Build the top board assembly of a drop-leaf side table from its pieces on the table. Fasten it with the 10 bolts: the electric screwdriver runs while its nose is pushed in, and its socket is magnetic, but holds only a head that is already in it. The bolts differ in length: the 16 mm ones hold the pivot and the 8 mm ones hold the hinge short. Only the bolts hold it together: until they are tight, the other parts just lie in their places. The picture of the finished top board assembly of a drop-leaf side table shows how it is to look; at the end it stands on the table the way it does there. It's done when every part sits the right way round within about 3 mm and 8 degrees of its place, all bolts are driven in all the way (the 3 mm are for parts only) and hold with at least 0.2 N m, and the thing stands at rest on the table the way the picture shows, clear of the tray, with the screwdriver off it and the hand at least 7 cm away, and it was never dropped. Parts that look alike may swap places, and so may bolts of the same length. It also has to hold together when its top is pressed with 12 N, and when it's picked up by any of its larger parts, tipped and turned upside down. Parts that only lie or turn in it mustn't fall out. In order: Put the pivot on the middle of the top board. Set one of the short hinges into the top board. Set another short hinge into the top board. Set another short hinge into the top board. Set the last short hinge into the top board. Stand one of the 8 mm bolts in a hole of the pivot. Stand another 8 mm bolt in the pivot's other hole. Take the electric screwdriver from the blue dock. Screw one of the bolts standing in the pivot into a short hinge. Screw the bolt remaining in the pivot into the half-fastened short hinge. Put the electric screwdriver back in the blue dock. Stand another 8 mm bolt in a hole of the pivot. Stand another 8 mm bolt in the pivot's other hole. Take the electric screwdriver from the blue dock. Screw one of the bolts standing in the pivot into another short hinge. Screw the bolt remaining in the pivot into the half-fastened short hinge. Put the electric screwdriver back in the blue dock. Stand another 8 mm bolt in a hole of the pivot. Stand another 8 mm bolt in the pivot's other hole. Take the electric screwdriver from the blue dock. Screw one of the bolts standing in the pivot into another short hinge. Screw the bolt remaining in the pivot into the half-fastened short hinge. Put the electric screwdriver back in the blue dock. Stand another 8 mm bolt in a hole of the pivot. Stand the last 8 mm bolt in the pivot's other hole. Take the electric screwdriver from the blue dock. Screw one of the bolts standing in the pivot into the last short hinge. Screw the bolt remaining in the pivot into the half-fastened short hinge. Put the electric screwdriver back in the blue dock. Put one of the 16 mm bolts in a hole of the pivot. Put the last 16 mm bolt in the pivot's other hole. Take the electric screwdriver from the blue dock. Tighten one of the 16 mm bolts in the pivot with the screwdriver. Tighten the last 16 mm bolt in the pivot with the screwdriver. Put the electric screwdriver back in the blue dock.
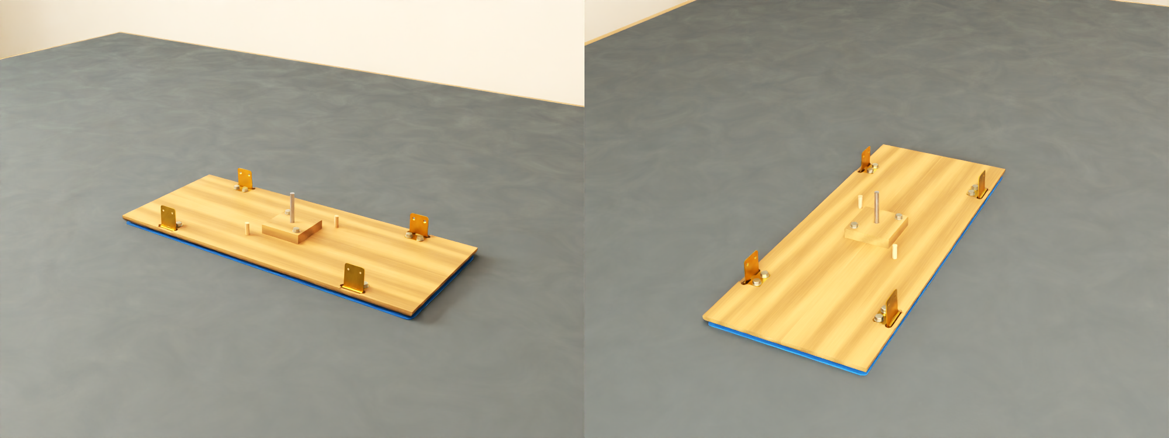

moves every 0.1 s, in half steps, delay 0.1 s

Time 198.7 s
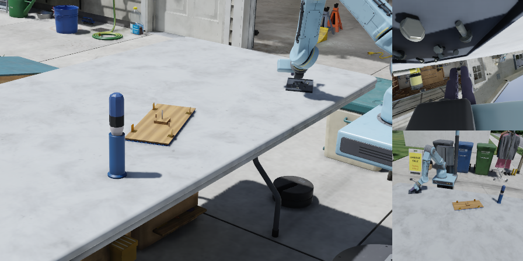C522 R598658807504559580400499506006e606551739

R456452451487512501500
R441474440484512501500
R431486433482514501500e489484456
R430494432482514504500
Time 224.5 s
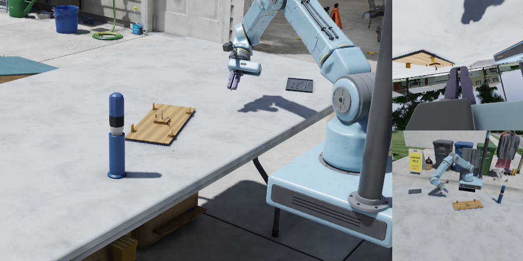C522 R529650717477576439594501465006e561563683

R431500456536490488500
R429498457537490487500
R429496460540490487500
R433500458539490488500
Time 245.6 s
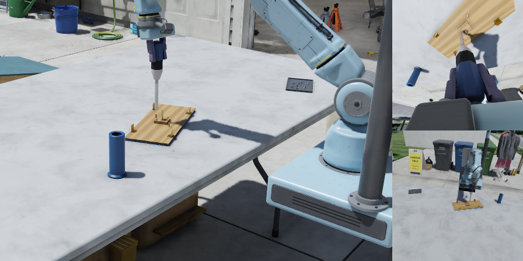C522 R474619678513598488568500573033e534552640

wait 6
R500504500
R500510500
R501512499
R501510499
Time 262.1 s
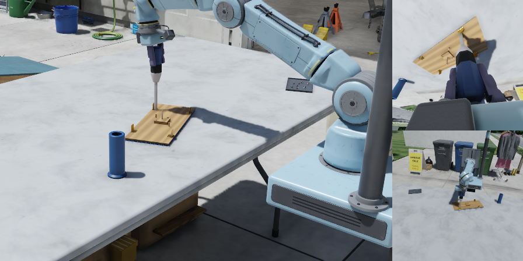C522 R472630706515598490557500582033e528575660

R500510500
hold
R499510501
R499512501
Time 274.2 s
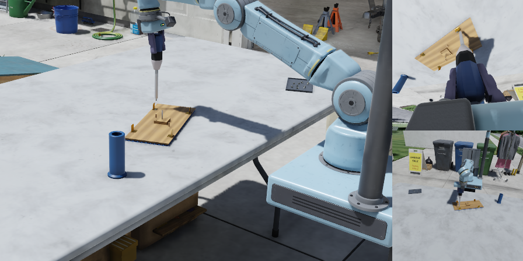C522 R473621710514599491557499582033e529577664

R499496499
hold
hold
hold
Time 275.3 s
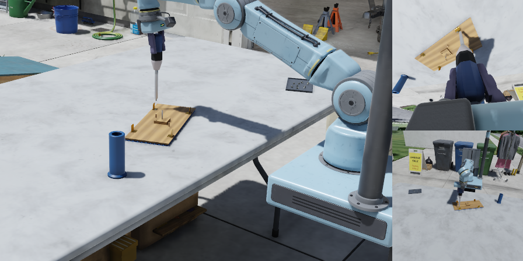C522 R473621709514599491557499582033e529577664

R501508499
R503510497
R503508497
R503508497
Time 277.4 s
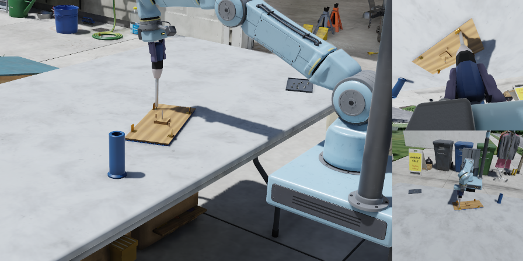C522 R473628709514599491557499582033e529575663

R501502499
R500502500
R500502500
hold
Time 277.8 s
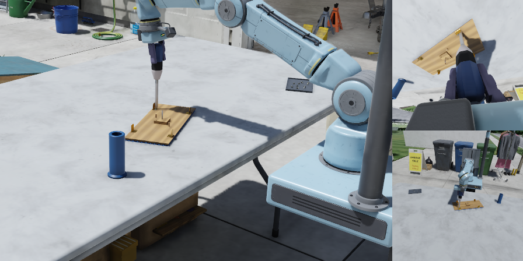C522 R473629709514599491557499582033e530575663

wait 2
R500500500
R499500501
hold
R499500499
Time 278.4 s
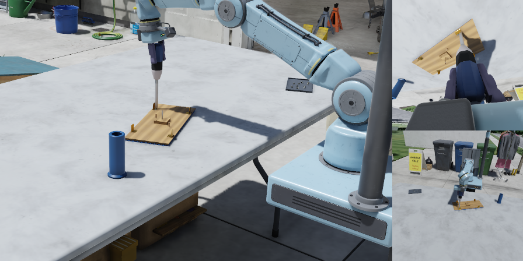C522 R473629709514599491557499582033e529576663

R500498497
hold
R503500500
hold
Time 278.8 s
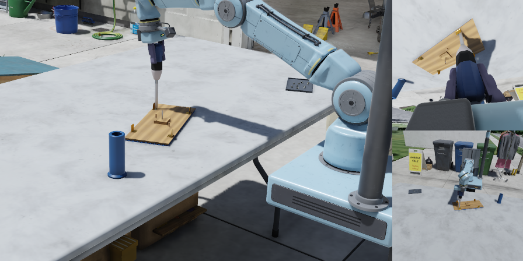C522 R473629709514599491557499582033e529575663

hold
R501500501
R500500503
hold
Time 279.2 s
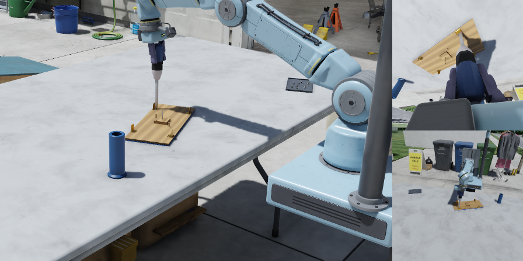C522 R473629709514599491557499582033e530575663

hold
R497498500
R499500499
hold
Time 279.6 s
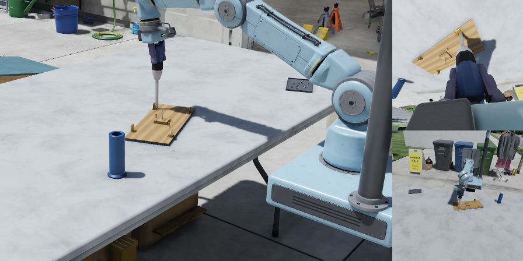C522 R473629709515598491557499582033e529576663

hold
hold
hold
hold
hold
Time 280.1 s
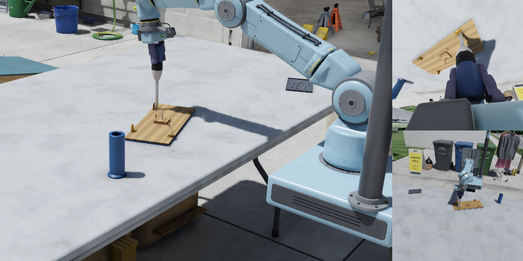C522 R473629709515599491557499582033e529575663

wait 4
R500504500
R500508500
hold
R499508501
R499510501
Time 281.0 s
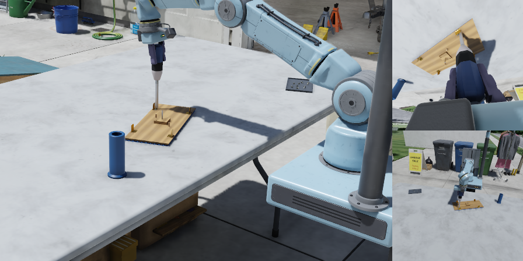C522 R473629709515599491557499582033e530575663

hold
R500508500
R500510500
hold
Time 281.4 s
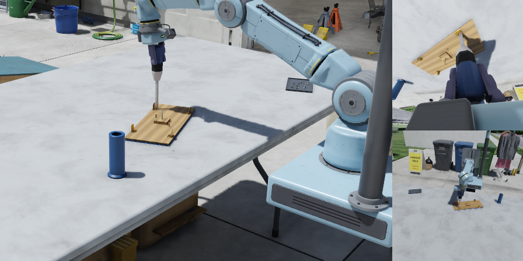C522 R473630709514599491557499582033e529575663

R499510501
hold
R499510501
hold
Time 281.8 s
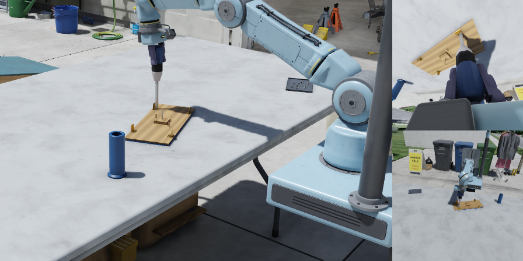C522 R473630709515599491557499582033e529576663

R500510500
hold
R499510501
R499512501
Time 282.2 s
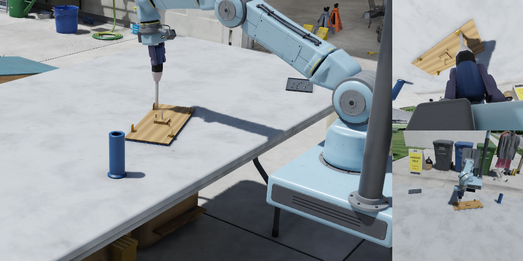C522 R473630709514599491557499582033e529575663

hold
hold
hold
hold
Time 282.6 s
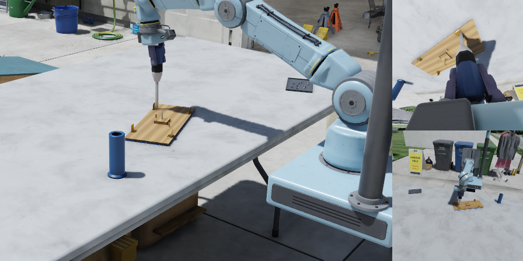C522 R473630709515599491557499582033e529575663

hold
hold
hold
R499512501
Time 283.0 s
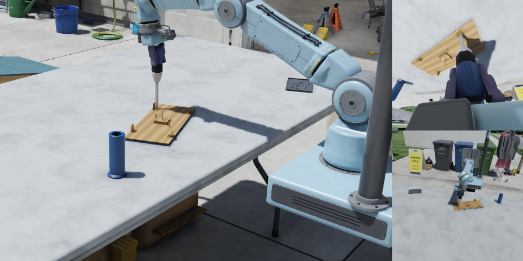C522 R473631709515599491557499582033e529575663

hold
hold
hold
hold
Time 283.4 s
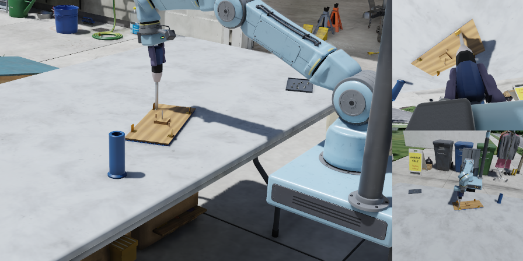C522 R473631709515599491557499582033e529576663

hold
hold
hold
hold
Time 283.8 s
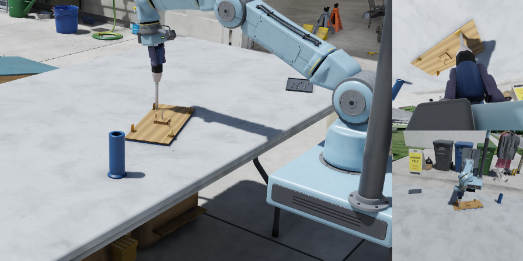C522 R473631709515599491557499582033e529576663

hold
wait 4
R500506500
R500482500
R499454496
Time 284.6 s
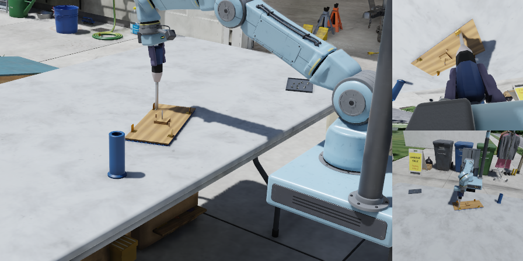C522 R473629709515599491557499582033e529575663

R496430479
R491418456500498500500
R489442430500496500500
R487470410500496500500
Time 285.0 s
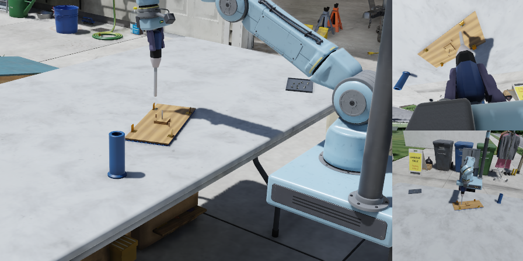C522 R472616702514599491556499583033e530571660

R489478401500496500500
R489476398500496500500
R490476402501494499500
R484476402
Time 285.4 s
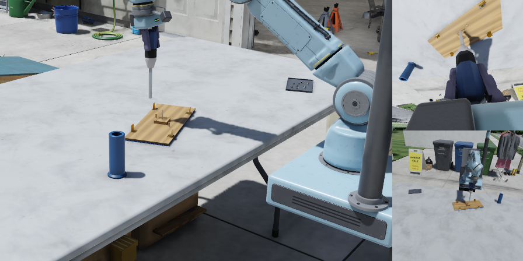C522 R469611678515599492553499585033e533554643

R480476398500494500500
R482478399
R486480403499496499500
R487480405499494499500
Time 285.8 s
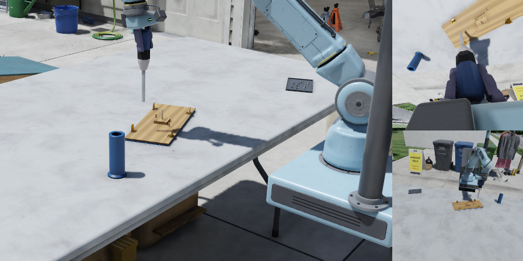C522 R466607659515599492551499586033e534549634

R487482402500494500500
R489484401500494500500
R484482399500494500500
R480478398500494500500
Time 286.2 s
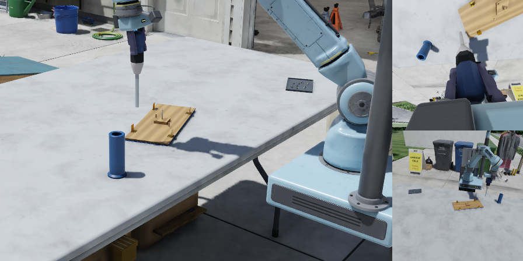C522 R463603634516598492546500589033e534545621

R480478400500496500500
R480480398500496500500
R486480395500496500500
R488480391500496500500
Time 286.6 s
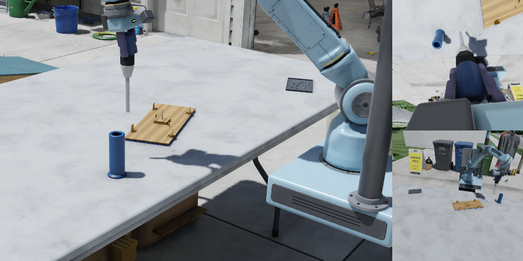C522 R459599612516599493543499590033e533545611

R487486394500496500500
R484498408500496500500
R489534439
R495572474
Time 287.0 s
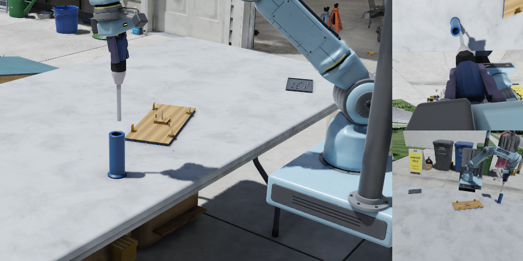C522 R457600592516599494541499591033e530548602

R500584497
R501580501
R501568499
R501560499
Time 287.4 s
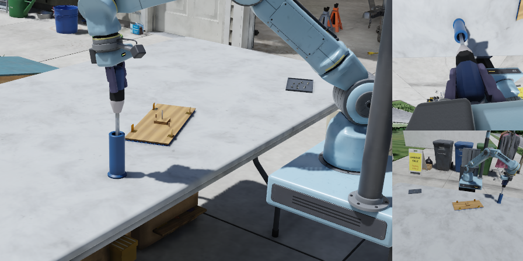C522 R457616592516598493541500591033e529550602

R501548499
R500534500
R499516501
hold
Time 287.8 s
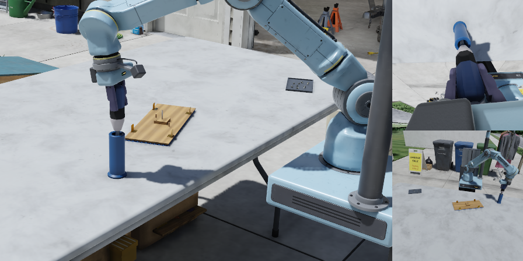C522 R457626591516598493541500591033e526552602

hold
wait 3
R501500501
R500504500
R500510500
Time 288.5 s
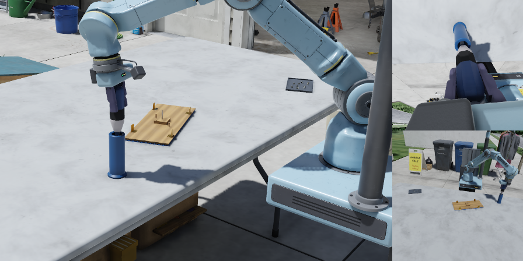C522 R457626592516599493541500591033e526552602

R500512500
R499512501
R499512501
R499512501
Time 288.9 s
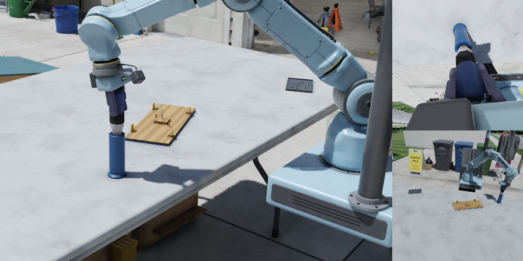C522 R456630592516599493541500591033e525554602

R500512500
R500512500
R500498500
hold
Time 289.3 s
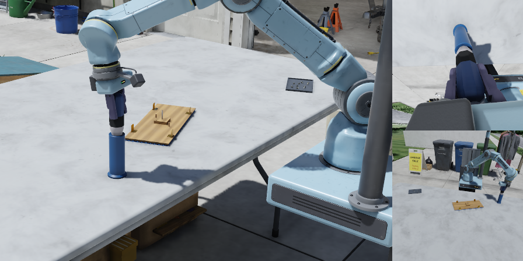C522 R456631592516599494541499591033e525554602

hold
hold
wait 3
R500500500500500500517
hold
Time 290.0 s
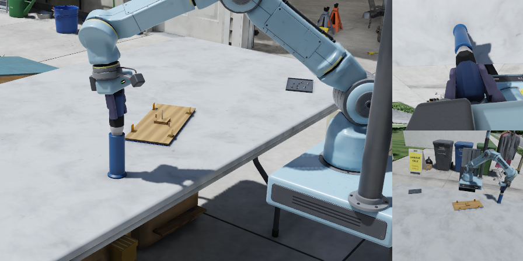C522 R456631592516599493541500591033e525554602

hold
hold
hold
R499500499
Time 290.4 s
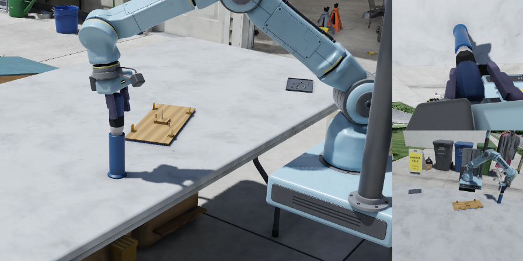C522 R456631592516599493541500591050e525554602

R497498497
R497486497
R497468500
R500446500
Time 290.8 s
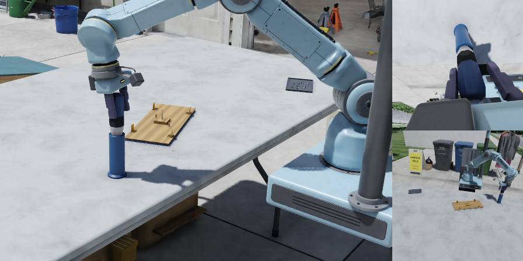C522 R456629591516598493541500591050e525554602

R501432501
R503426500
R501432499
R501460499
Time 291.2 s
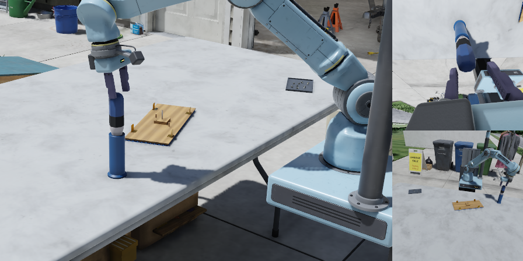C522 R456614591516599493541500591050e528550602

R500486500
hold
hold
hold
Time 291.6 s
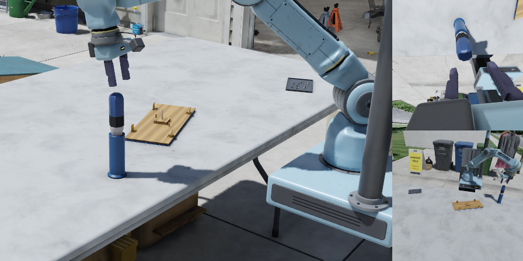C522 R456610591516599493541500591050e529550602

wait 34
R501496501500500500461
R504474504500502500500
R511458514499506499500
R533474543499514499500
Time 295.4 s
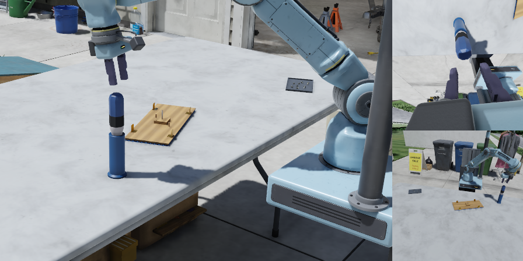C522 R457607592516598493542500591024e530548603

R552502569499522496500
R557514578497528494500
R553518574496530496500
R549520569496532496500
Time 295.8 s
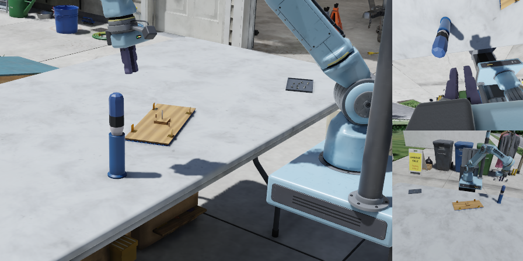C522 R466606604517598489555500584011e537541609

R550518574497534494500
R550516574495534494500
R550514571495536494500
R550516571495538494500
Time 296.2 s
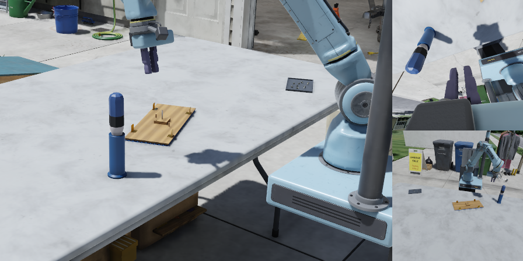C522 R478611622516597480576500565011e546535617

R553518571493538496500
R552518569493540496500
R549518566494540497500
R550518568493540498500
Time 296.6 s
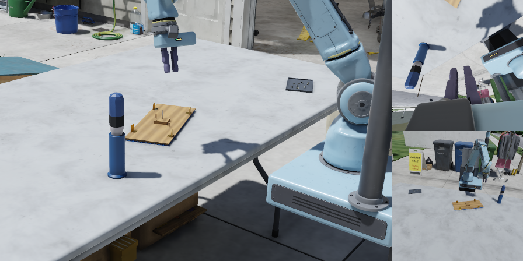C522 R489615637512595471592500539011e551532624

R550518568492540497500
R550518568492542497500
R549516569493544498500
R549514564493544501500
